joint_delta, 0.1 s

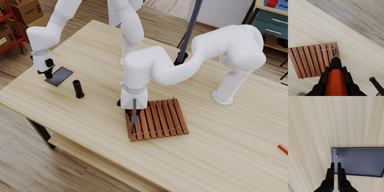R joints -38 21 -3 122 14 34 43, 456 -659 59, 13 4 -99, -99 11 -13, 7. L joints 17 35 31 71 -17 78 -105, 559 -49 240, 0 0 -100, 48 -88 0, 30. Camera 958 134 887, -59 -21 -78, -42 90 8

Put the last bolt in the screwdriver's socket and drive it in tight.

R500500500500500500500501 L496499501509502493499470
